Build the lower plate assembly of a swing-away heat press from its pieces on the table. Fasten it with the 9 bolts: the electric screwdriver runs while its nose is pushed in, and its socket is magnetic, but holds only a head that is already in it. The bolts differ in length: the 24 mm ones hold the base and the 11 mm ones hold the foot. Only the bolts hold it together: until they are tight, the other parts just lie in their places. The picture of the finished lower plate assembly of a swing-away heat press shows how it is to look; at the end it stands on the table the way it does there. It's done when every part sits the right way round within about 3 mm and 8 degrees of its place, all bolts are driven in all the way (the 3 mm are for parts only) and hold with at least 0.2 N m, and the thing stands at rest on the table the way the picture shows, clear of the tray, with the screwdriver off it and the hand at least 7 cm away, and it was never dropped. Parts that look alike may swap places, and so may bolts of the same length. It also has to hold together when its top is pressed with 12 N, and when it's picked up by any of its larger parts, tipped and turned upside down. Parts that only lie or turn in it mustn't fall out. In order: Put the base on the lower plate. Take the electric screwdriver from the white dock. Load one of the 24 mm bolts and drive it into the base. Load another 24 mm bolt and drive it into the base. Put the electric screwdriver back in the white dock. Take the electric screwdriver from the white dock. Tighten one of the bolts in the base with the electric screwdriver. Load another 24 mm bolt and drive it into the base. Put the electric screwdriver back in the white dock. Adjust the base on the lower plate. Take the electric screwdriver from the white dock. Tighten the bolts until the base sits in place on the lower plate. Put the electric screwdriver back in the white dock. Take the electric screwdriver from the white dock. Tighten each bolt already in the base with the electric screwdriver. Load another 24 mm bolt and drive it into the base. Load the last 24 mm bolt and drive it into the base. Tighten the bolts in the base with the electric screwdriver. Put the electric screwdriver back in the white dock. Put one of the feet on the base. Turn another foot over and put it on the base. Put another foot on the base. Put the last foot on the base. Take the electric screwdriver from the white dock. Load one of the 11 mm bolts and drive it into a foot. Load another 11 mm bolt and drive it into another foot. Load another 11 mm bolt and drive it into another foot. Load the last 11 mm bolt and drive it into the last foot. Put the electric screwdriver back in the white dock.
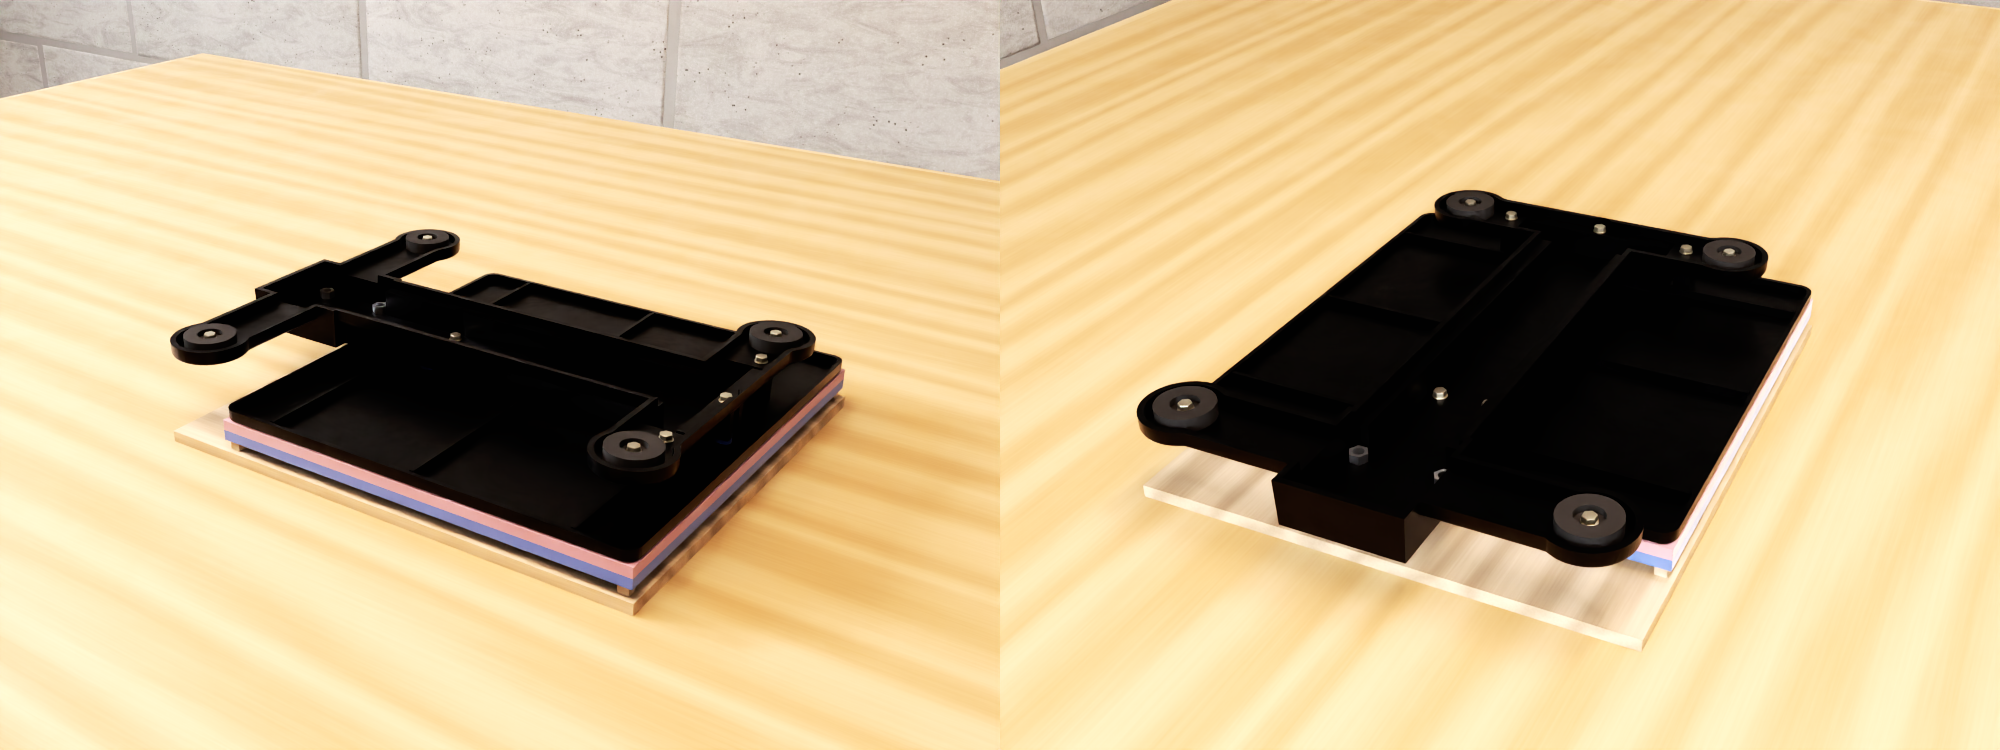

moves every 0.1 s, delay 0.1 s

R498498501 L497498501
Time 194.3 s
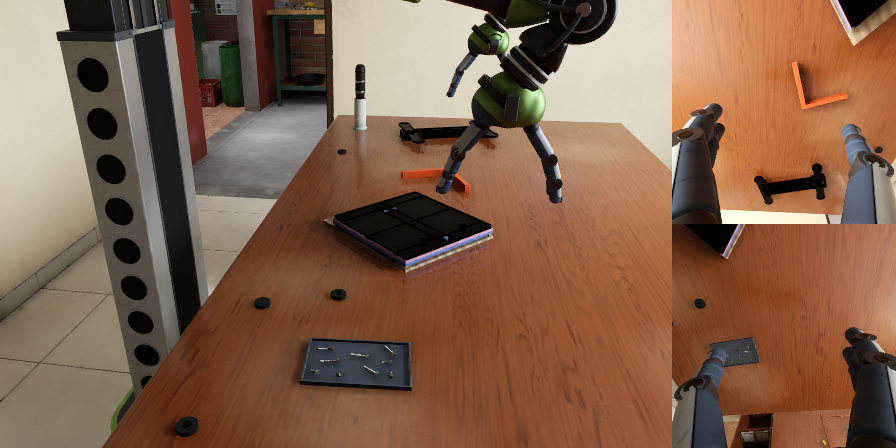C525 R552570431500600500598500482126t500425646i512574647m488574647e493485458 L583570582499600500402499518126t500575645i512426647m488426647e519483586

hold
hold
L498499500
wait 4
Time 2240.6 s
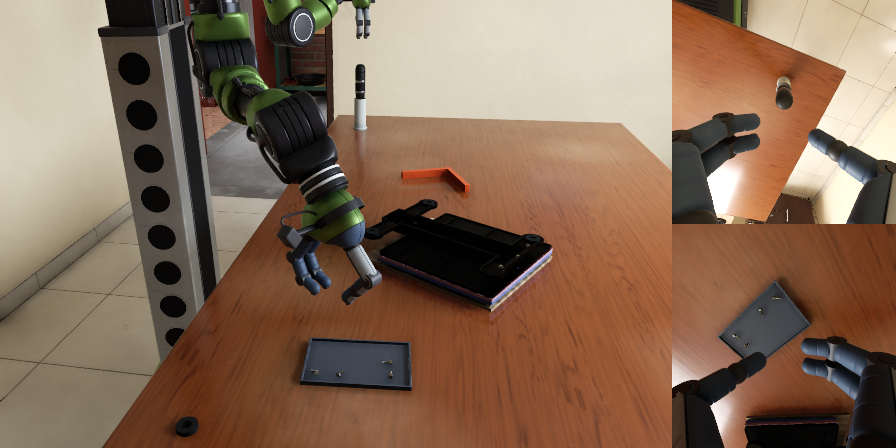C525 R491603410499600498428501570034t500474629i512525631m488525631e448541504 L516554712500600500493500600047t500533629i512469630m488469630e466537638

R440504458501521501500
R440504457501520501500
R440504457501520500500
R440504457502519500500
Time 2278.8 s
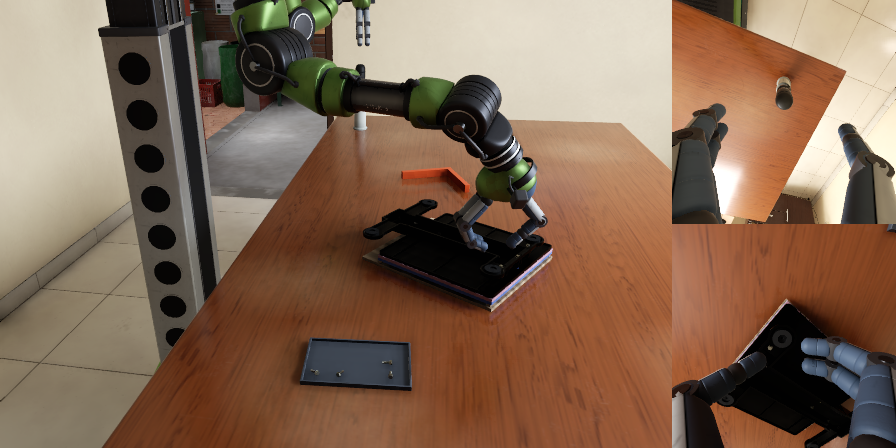C525 R560605451495600499400495493034t500474629i512525631m488525631e471537493 L516555712499600500493500600122t500569647i512431648m488430648e466537638

L499517500t500471503i500523504m500522504
L499521500t500473499i500522501m500521501
L498523500t500487498i500512499m500512499
L498523500t500487495i500512497m500513497
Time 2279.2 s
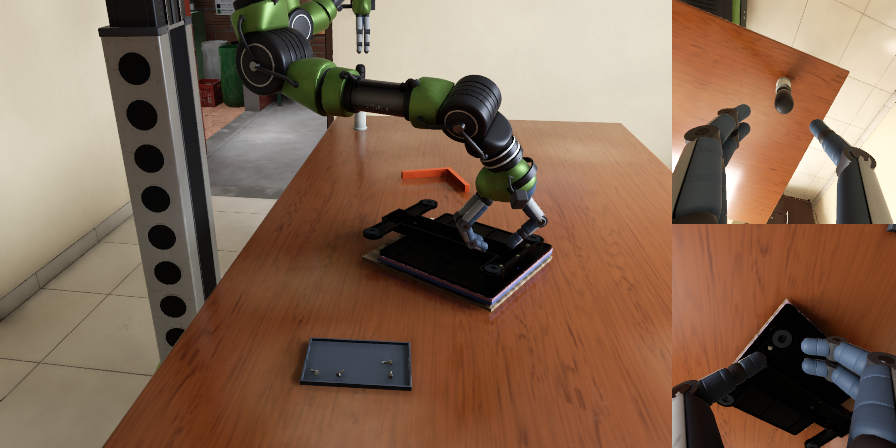C525 R560605451495600499400495493034t500474629i512525631m488525631e471537493 L516561712499600500493500600058t500534650i512459651m488458651e465538636

L498519500t500512495i500496495m500497495
L499514500t500523497i500485496m500486496
Lt500523498
hold
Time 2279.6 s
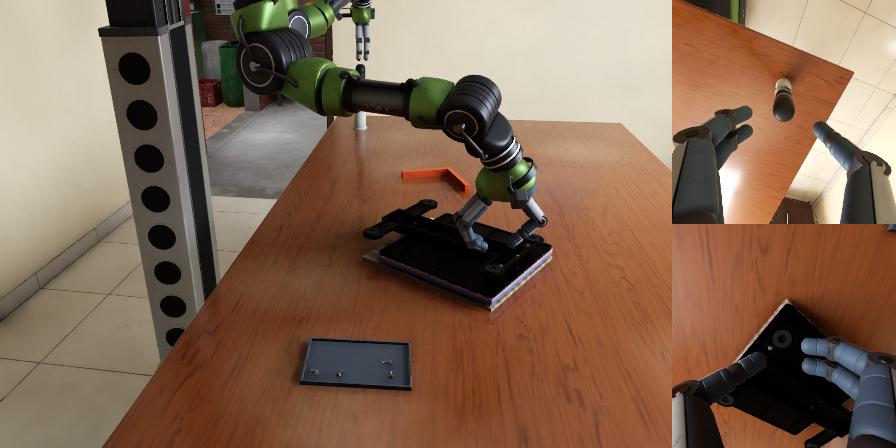C525 R560605451495600499400495493034t500474629i512525631m488525631e471537493 L516566713499600500493500600082t500550646i512451647m488451647e463539634

hold
Li500499500
L499500500
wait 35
L499500499
L499502499
L499505499t500499500
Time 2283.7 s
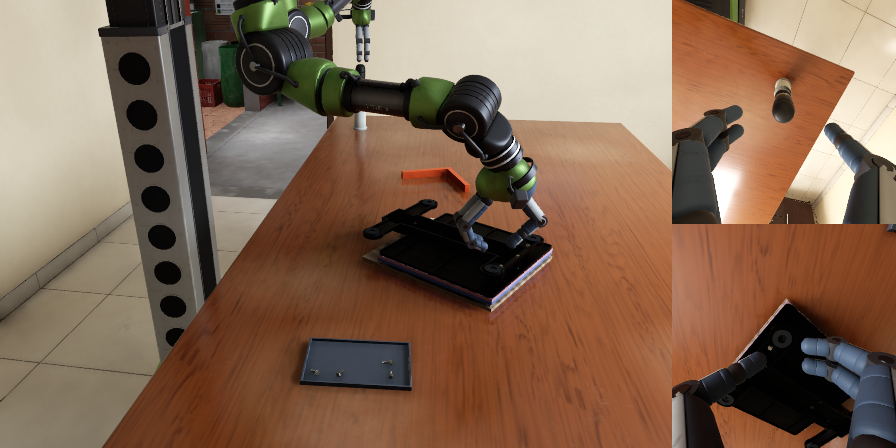C525 R560605451495600499400495493034t500474629i512525631m488525631e471537493 L516567713499600500493500600090t500554645i512447647m488447647e463539634

L499509499
L498515498500500499500t500498500i500501500m500501500
L498521499t500492500i500506500m500506500
L498527499t500483500i500513500m500513500
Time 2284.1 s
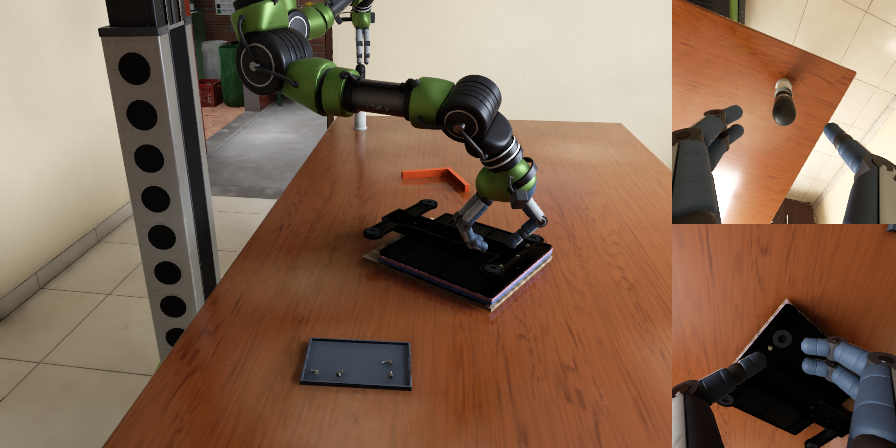C525 R560605451495600499400495493034t500474629i512525631m488525631e471537493 L516570712500600500493500600088t500553645i512448647m488448647e462539633

L498531500t500471497i500522499m500523499
L498535500t500475496i500521498m500521498
L499537499t500508500i500497500m500496500
L499536499t500516502i500492501m500491501
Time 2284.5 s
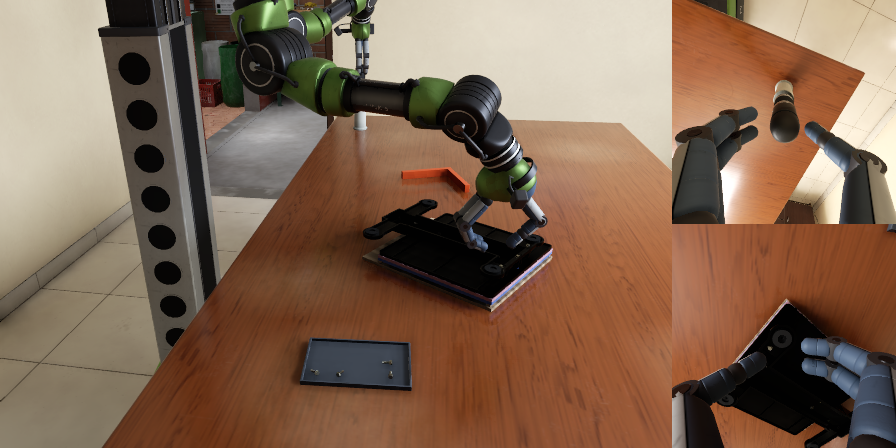C525 R560605451495600499400495493034t500474629i512525631m488525631e471537493 L516580712500600500493500600039t500525643i512469646m488469646e460540631

L499533499i500490501m500490501
L499527500t500504501i500498500m500498500
L499520500i500499500
L499513500
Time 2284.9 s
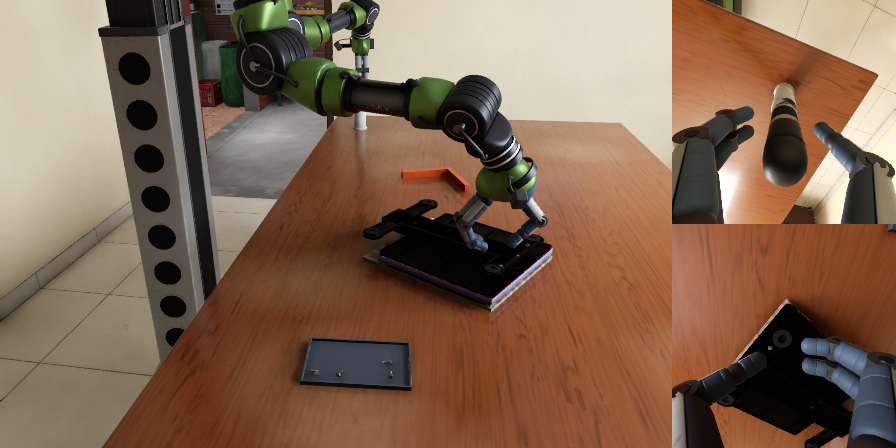C525 R560605451495600499400495493034t500474629i512525631m488525631e471537493 L516590712500600500493500600066t500542646i512459647m488459647e460540630

hold
hold
hold
hold
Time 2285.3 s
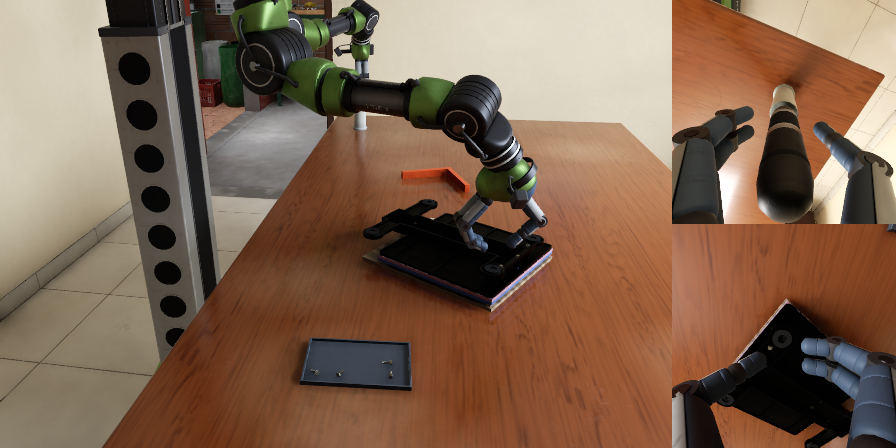C525 R560605451495600499400495493034t500474629i512525631m488525631e471537493 L516593712500600500493500600066t500542646i512459647m488459647e460540630

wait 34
L499501500
L499502499
L499504499
L499505499
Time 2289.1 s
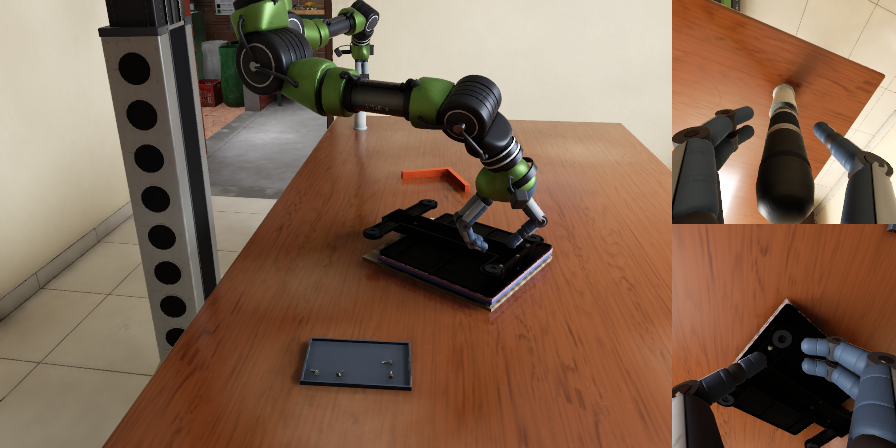C525 R560605451495600499400495493034t500474629i512525631m488525631e471537493 L516593712500600500493500600066t500542646i512459647m488459647e460540630

L499506500
L499506500
L499505500
L499504500
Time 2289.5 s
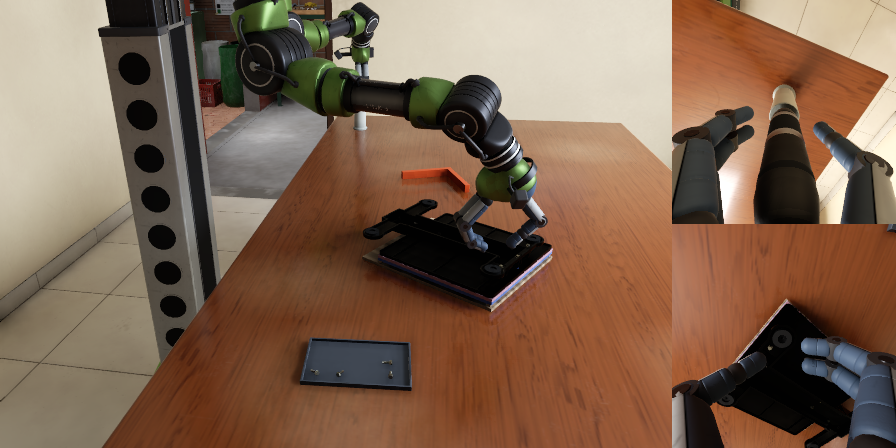C525 R560605451495600499400495493034t500474629i512525631m488525631e471537493 L516595712500600500493500600066t500542646i512459647m488459647e460540630

L499503500
L499503500
L499503500
L499503500
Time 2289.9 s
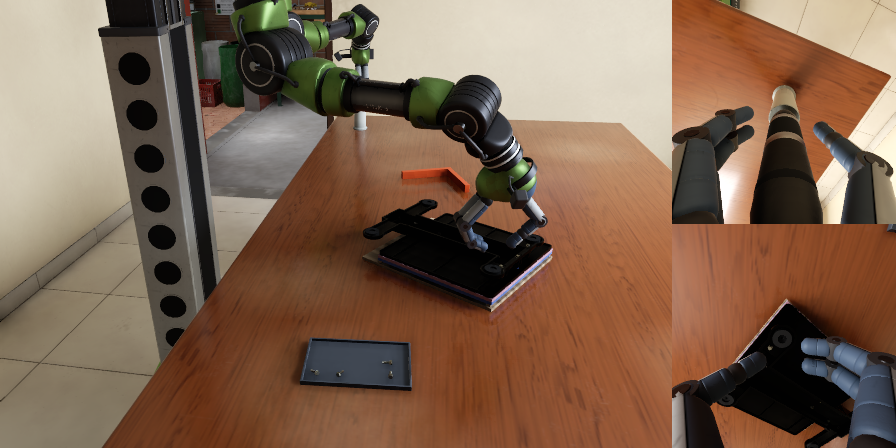C525 R560605451495600499400495493034t500474629i512525631m488525631e471537493 L516596712500600500493500600066t500542646i512459647m488459647e460540630

L499503500
L499503500
L499504500
L499499500
hold
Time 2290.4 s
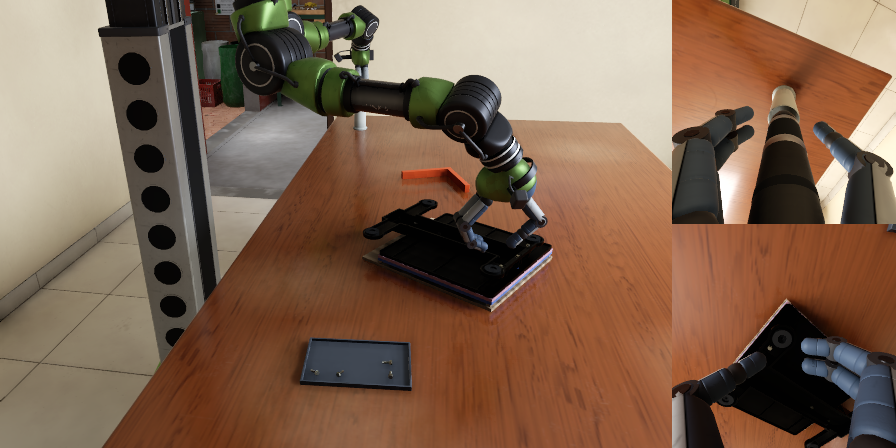C525 R560605451496600499400495493034t500474629i512525631m488525631e471537493 L516597712500600500493500600066t500542646i512459647m488459647e460540630

hold
L499500500
hold
hold
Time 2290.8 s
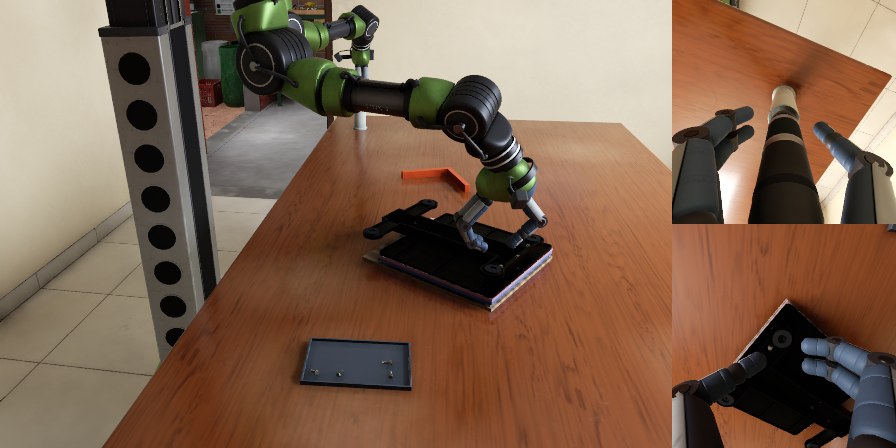C525 R560605451496600499400495493034t500474629i512525631m488525631e471537493 L516597712500600500493500600066t500542646i512459647m488459647e460540630

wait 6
Lt500492500i500508500m500508500
Lt500488500i500512500m500512500
Lt500495500i500505500m500505500
Lt500495500i500505500m500505500
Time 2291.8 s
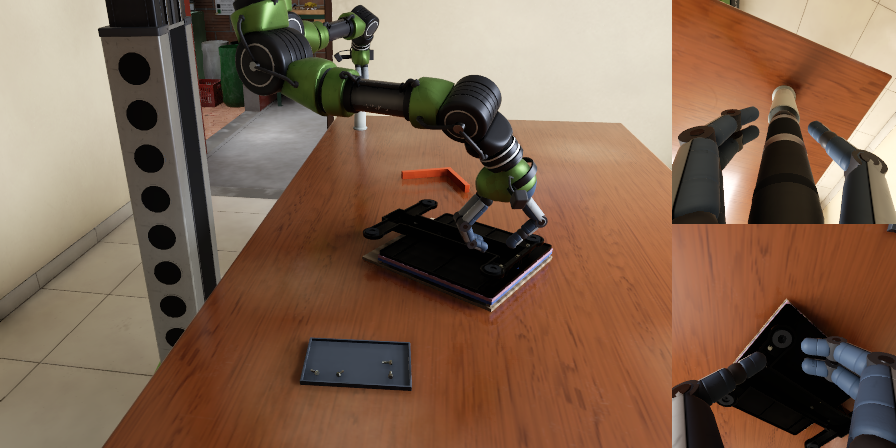C525 R560605451495600499400495493034t500474629i512525631m488525631e471537493 L516597712500600500493500600049t500533646i512467647m488468647e460540630

Lt500494500i500506500m500505500
Li500506500
Lt500494500i500506500m500505500
Lt500494500i500506500m500505500
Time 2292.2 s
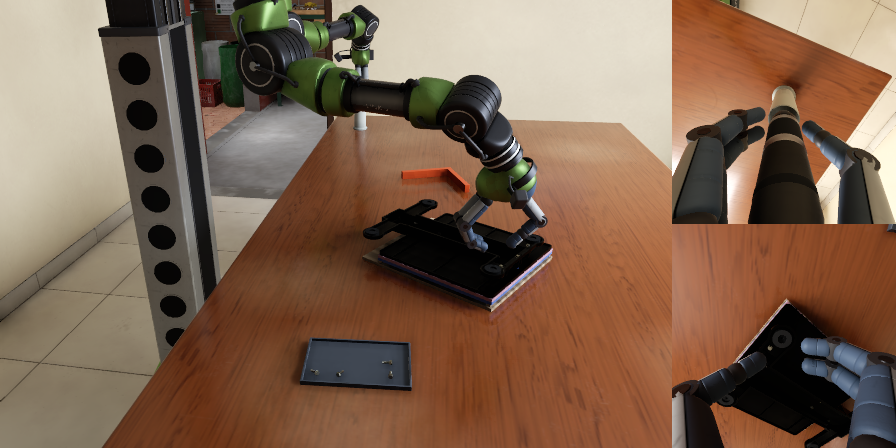C525 R560605451495600499400495493034t500474629i512525631m488525631e471537493 L516597712500600500493500600038t500527646i512473647m488472647e460540630

Lt500494500i500506500m500505500
Lt500494500i500506500m500505500
Lt500499500i500506500m500505500
Li500506500m500505500
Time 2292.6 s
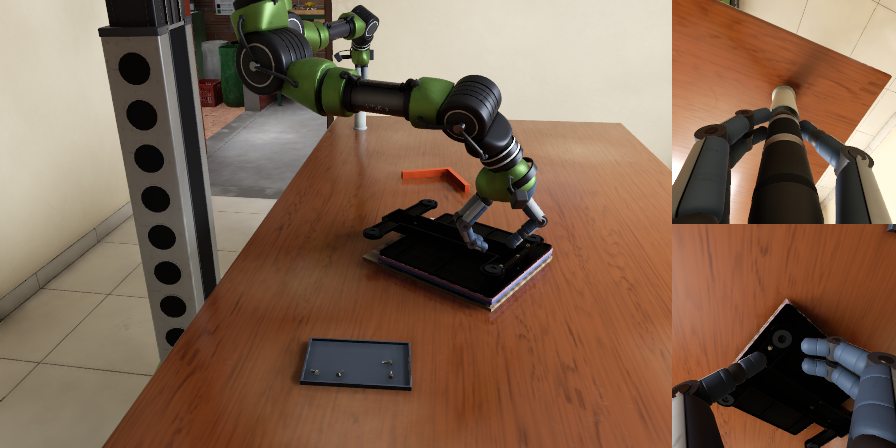C525 R560605451495600499400495493034t500474629i512525631m488525631e471537493 L516597712500600500493500600027t500523646i512479647m488478647e460540630

Lt500500499i500503500m500505500
Li500501499m500506500
Lm500503500
Lt500485495i500512496m500509496
Lt500473488i500521492m500518492
Lt500465481i500528487m500525487
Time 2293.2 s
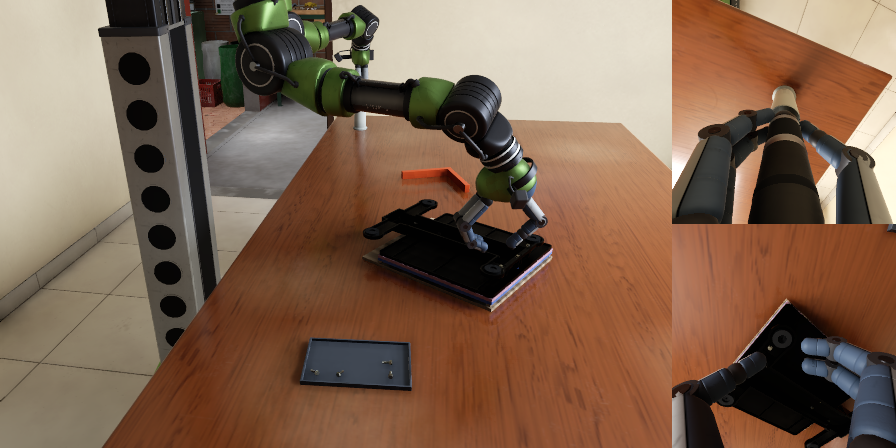C525 R560605451495600499400495493034t500474629i512525631m488525631e471537493 L516597712500600500493500600022t500522645i512482646m488483646e460540630

Lt500466482m500525488
Lt500467483m500524489
Li500527488
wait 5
L499498500
L499496500
L499493500
L498488500
L499482499
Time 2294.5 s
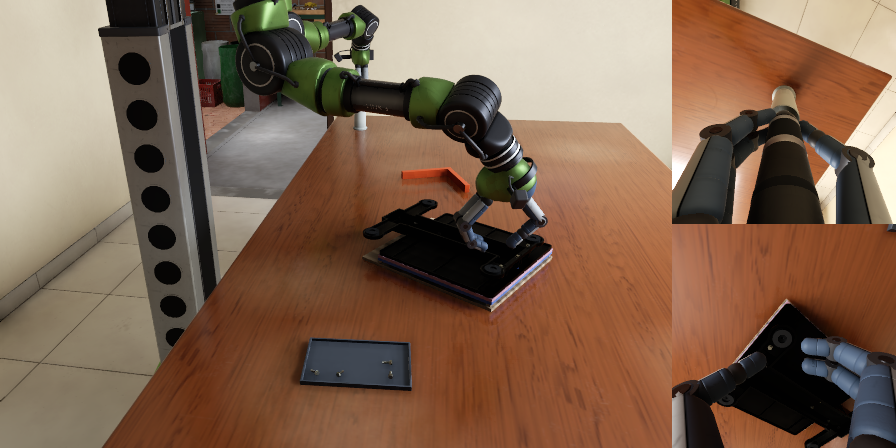C525 R560605451495600499400495493034t500474629i512525631m488525631e471537493 L516596712500600500493500600021t500521645i512483646m488484646e460540630

L499475500
L499468500
L499461500
L499456500
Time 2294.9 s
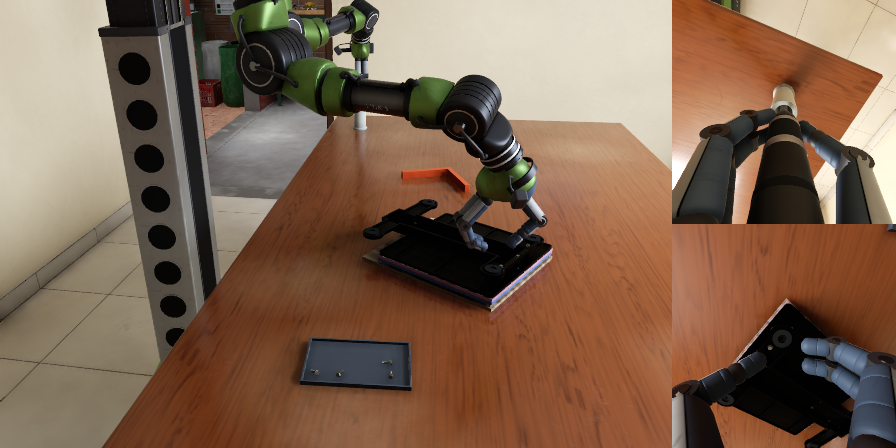C525 R560605451495600499400495493034t500474629i512525631m488525631e471537493 L516590712500600500493500600021t500521645i512483646m488484646e460540630

L499453500
L499453500
L499455500
L499462499
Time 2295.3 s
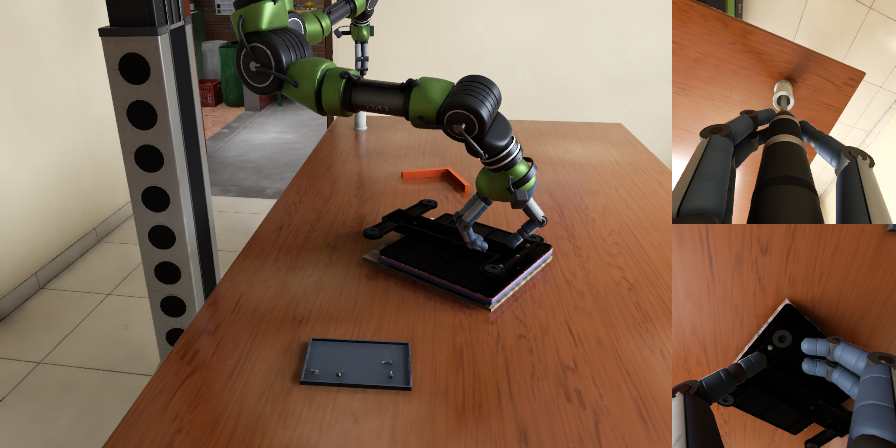C525 R560605451495600499400495493034t500474629i512525631m488525631e471537493 L516577712500600500493500600021t500521645i512483646m488484646e461539632

L499470500
L499480500
hold
hold
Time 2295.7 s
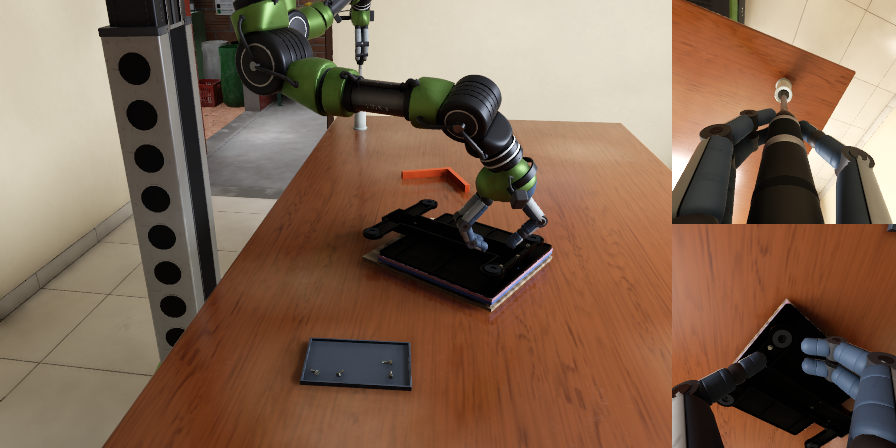C525 R560605451495600499400495493034t500474629i512525631m488525631e471537493 L516566712500600500493500600021t500521645i512483646m488484646e463539634

L499497499
hold
hold
hold
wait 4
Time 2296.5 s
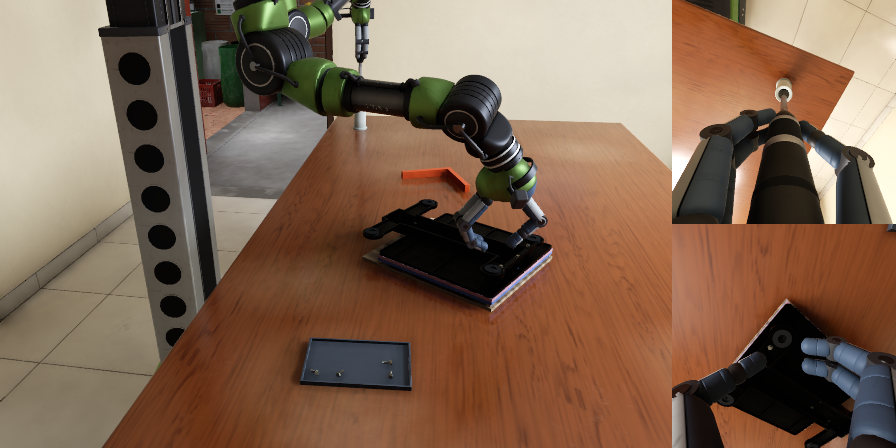C525 R560605451495600499400495493034t500474629i512525631m488525631e471537493 L516566712500600500493500600021t500521645i512483646m488484646e463539634

hold
hold
hold
hold
hold
hold
hold
hold
hold
hold
hold
hold
hold
hold
hold
Lt500468483
hold
hold
Li500526488
hold
hold
hold
Lm500524488
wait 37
Lt500468484
hold
hold
hold
hold
hold
hold
hold
hold
hold
hold
hold
hold
hold
hold
hold
hold
hold
hold
hold
hold
hold
hold
hold
hold
hold
hold
hold
hold
R499497500 L499496500
R499495499 L499493499
R499489500 L501488498500498498500
R499483500 L503484495499497494500
R498477504500498500500 L509480489498493487500
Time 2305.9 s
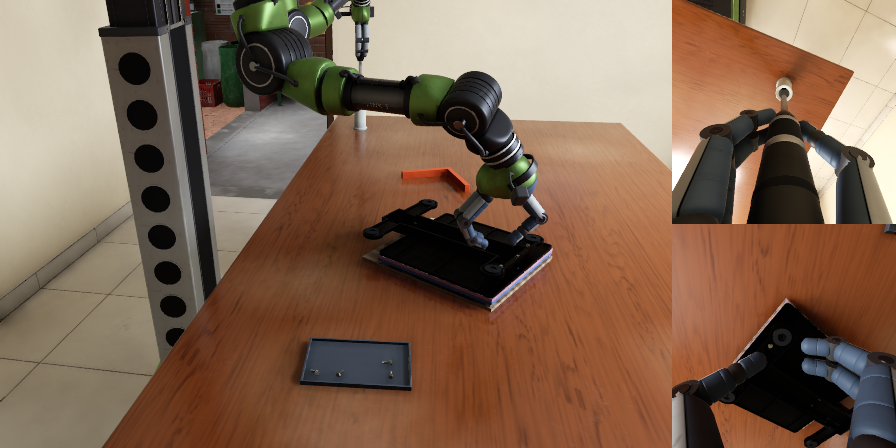C525 R560602451496600499400495493034t500474629i512525631m488525631e471537493 L516563712502600500491500600021t500521645i512483646m488484646e463539634

R496474508500495501500t500501500i500499500m500499500 L515478482497490480500
R492475517499489502500t500502499i500498499m500498499 L522477474495485472500
R488479527498483503500t500504499i500497499m500496499 L528479466492480465500
R484485540498475503500t500508497i500494498m500494498 L534480461487477461500
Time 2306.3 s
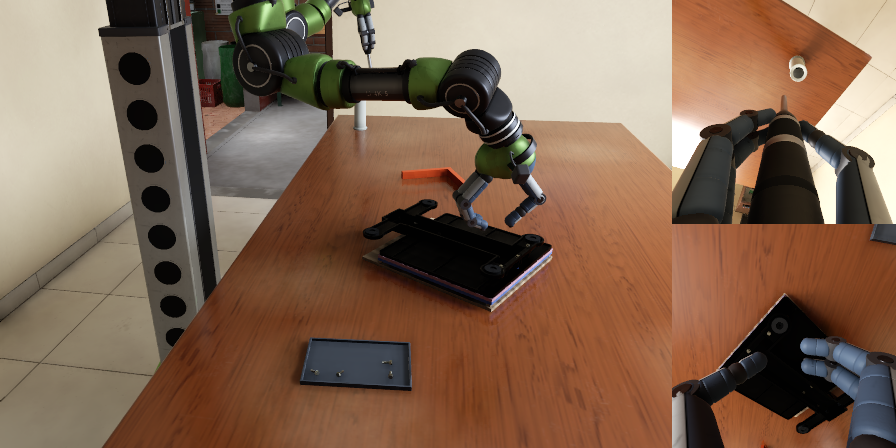C525 R558595455494600497401494484030t500476629i512523630m488523630e468538495 L523557705528596498479508597021t500521645i512483646m488484646e460540631

R480491551498468504500t500509496i500493498m500493498 L537482457483475459500
R477496559498462504500t500509496i500492498m500492498 L540482456478475459500
R475499562498458504500t500498503i500500502m500500502 L541482454474474461500
R475500563499457503500m500503502 L542481454470475463500
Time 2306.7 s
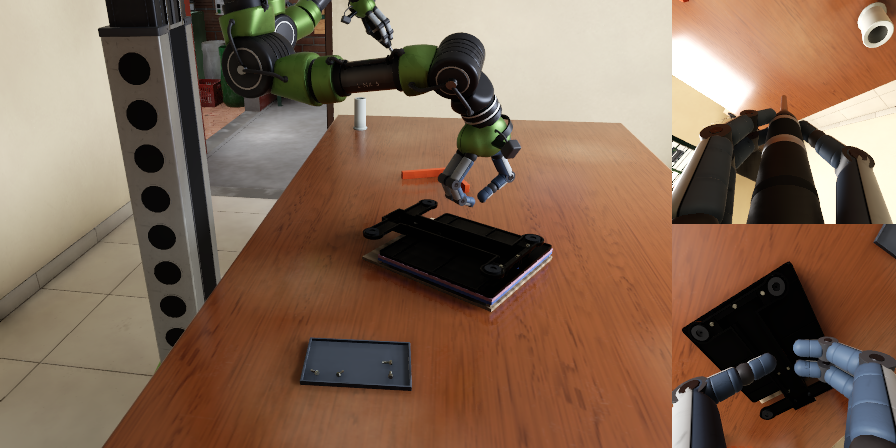C525 R552593472492599492414489450015t500484626i512516629m488516629e462540501 L537552692567574494464539585020t500521645i512483646m488484646e454541623

R475501562500456503500i500502502m500502502 L544481453466475466500m500524488
R475501561501456503500t500499501 L545481453463476468500
R476501560502456502500t500502500i500498500m500498500 L546482452460478471500
R476500559503456502500t500502499i500498499m500498499 L547482452457479475500
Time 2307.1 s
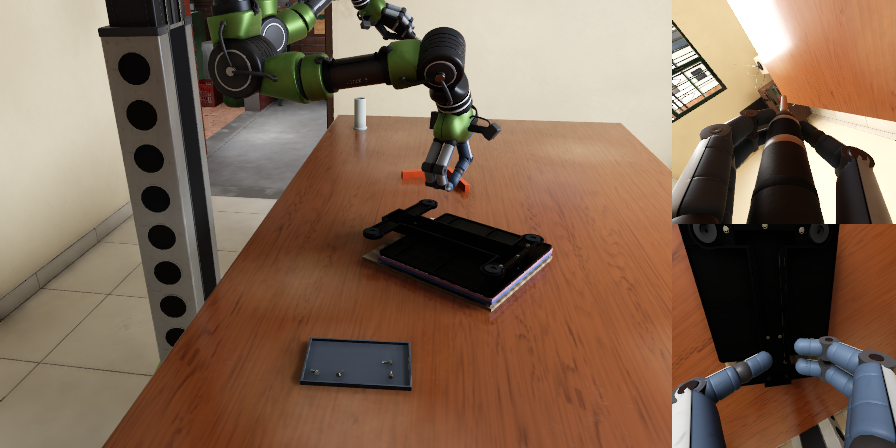C525 R545593491494599488446486417021t500480629i512518630m488518631e455541505 L552545678590544494466577553020t500521645i512483646m488484645e449541618

R476501559504455501500t500506497i500496498m500496498 L547483452454480478500
R476500558504455501500t500509495i500493497m500493497 L544484451452481482500
R476500558505456501500t500510495i500492497m500492497 L540486451451482486500
R477499556506457501500t500510495i500491497m500491497 L530491450450483490500
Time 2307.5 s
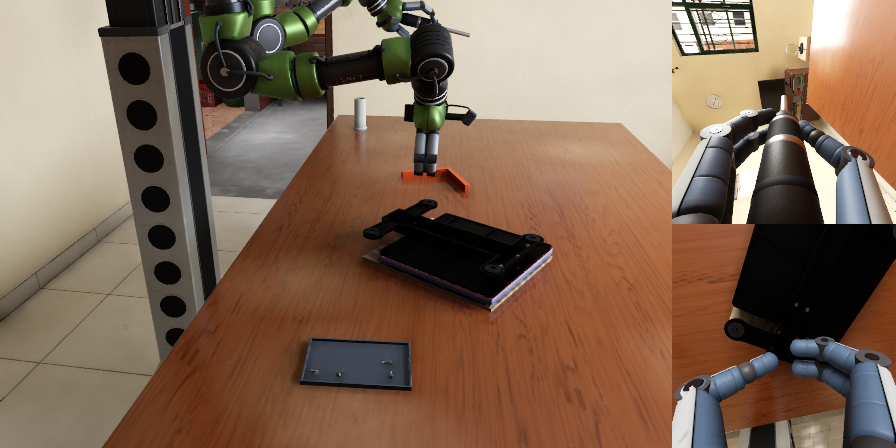C525 R537593509499599489491489401006t500489625i512512628m488512628e451541507 L566540663598521499479598504020t500521645i512483646m488485645e448541618

R478499554508458501500t500506498 L520497449449483493500
R480500548508461502500t500494506i500504503m500504503 L506505448448483497500
R483500542507466502500i500506504m500506504 L494512448448484501500
R487500532506474501500 L484518448448484504500
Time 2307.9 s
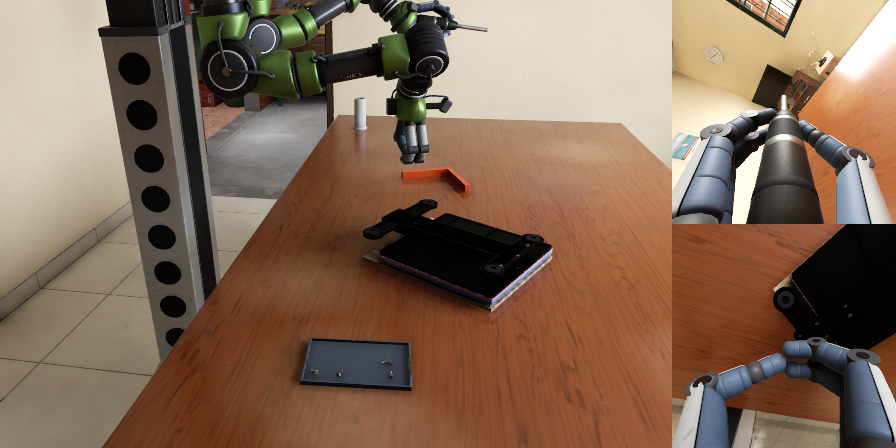C525 R531593525501600496533496406005t500489628i512511629m488511629e451541507 L571540648598517508490586449020t500521645i512483646m488485645e444541615

R490499523505482501500 L479520449448485507500
R494499514503489501500 L476521450449486510500
L475521451449487512500
L475521451450488515500
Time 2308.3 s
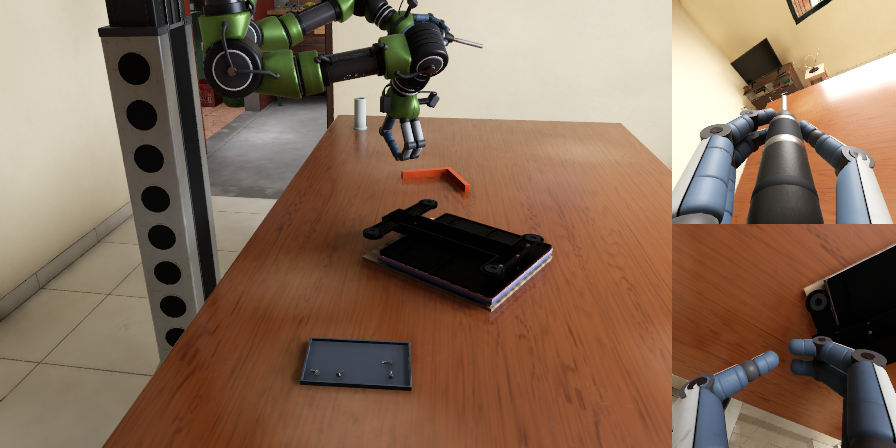C525 R529593531500600499548499412010t500486629i512513630m488513630e452541508 L564547633594531512496546411020t500521645i512483646m488485645e433540612

L476521452450488517500
L476520453450489519500
L476520454451489520500
L477520455452490522500
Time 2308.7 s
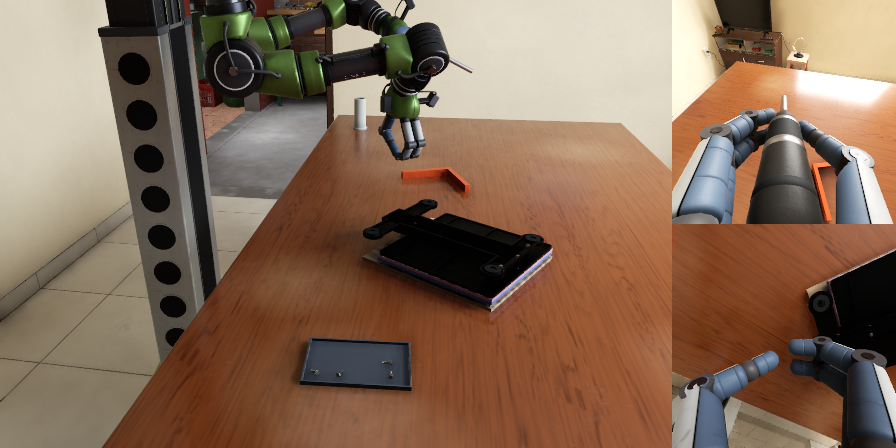C525 R529593531500600500549500413010t500486629i512513630m488513630e452541508 L557554618586552501505494400020t500521645i512483646m488485645e426538611

L477519457452491524500
L478519458453492525500
L478518459453492526500
L480518460455492527500
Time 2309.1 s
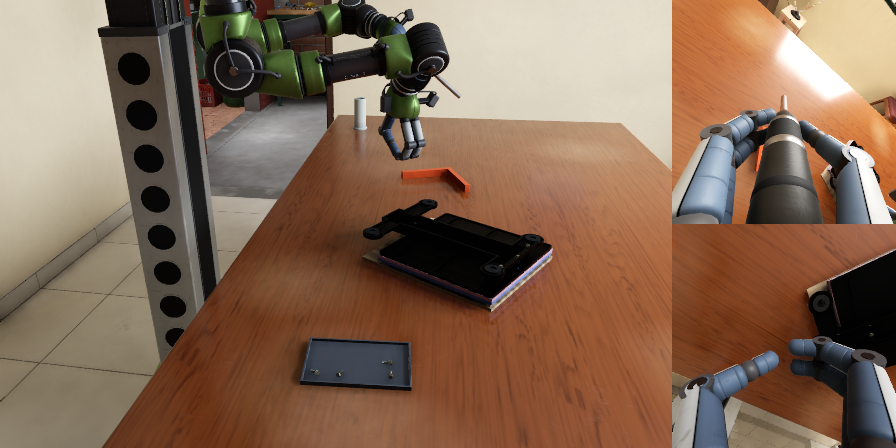C525 R529593531500600500549500413010t500486629i512513630m488513630e452541508 L551561604571567478522450417020t500521645i512483646m488485645e423538612

L481518462456493528500
L484516466461495526500
L486513471466496524500
L489510478474497518500
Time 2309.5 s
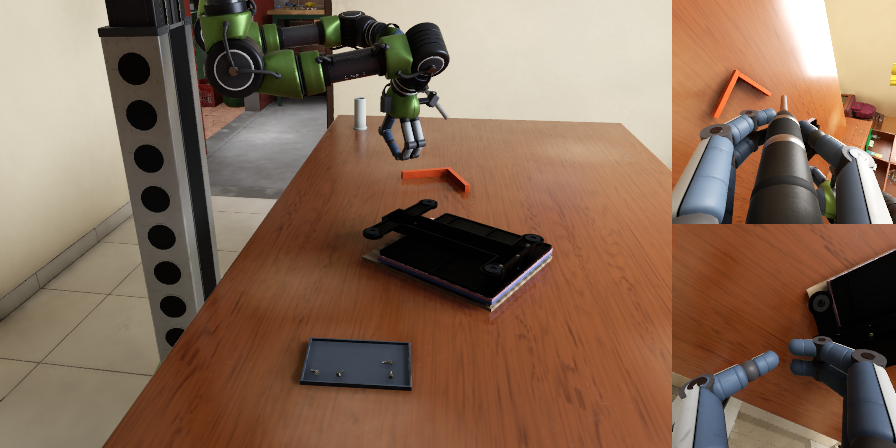C525 R529593531500600500549500413010t500486629i512513630m488513630e452541508 L545567592553570452545429447020t500521645i512483646m488485645e423538613

L492507484482498513500
L494504490489498508500
hold
hold
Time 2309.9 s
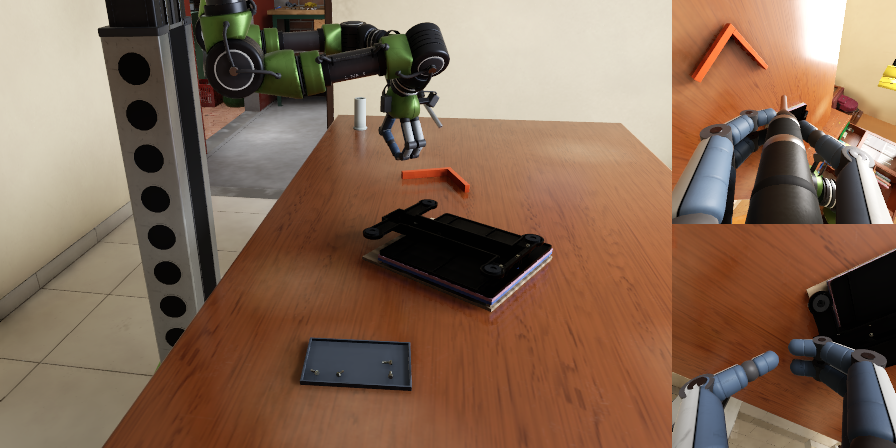C525 R529593531500600500549500413010t500486629i512513630m488513630e452541508 L543569588546567442555427460020t500521645i512483646m488485645e423538613

hold
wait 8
R499496500e499496500 L499495500
R499488500e499488500 L499487500e501489500
R499479500e499479500 L499477500e501479500
